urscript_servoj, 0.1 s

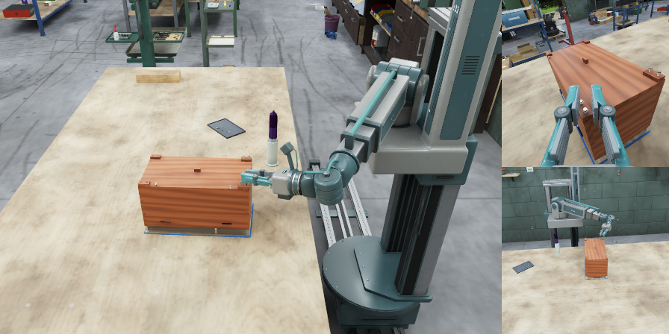R joints -59 81 47 47 -81 -85 -75, 532 361 209, 88 -45 -16, -48 -87 -12, 14. Torso joints 605. Base. Camera 527 1374 899, 0 -84 -55, -100 0 0
servoj([-1.0243, 1.4093, 0.047, 0.047, -1.4183, -1.4895, -1.3010])
rq_move(217)
set_torso([0.605])
set_base([0.000, 0.000, 0.0000])

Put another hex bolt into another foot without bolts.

servoj([-0.9648, 1.4531, 0.042, 0.042, -1.3419, -1.4974, -1.1352])
rq_move(215)
